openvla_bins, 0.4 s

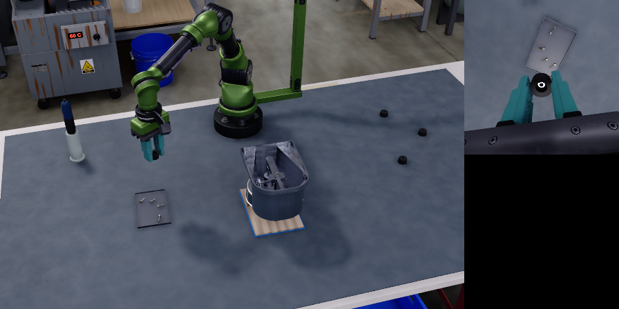R -214 -4 1631, 1 79 62, -71 44 -55, 28. Camera 1209, -2 -78 -62

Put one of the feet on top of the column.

193 102 118 128 128 128 50
